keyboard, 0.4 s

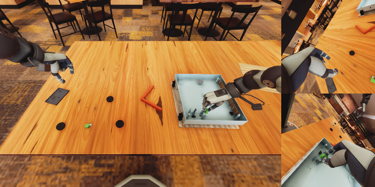R 297 474 301, -8 100 -6, -100 -8 2, 0, tips 12 30 104, 13 48 105, 6 38 52, -8 36 47. L -270 306 341, 1 100 0, -25 0 -97, 24, tips 13 -14 104, 13 -65 105, 6 -37 62, -8 -34 55. Base. Head 0 50. Camera 570, 0 77 64, 100 0 0

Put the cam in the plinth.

R> f7 w1 k4 thumb 1 1 1 index -1 0 1 L> x1
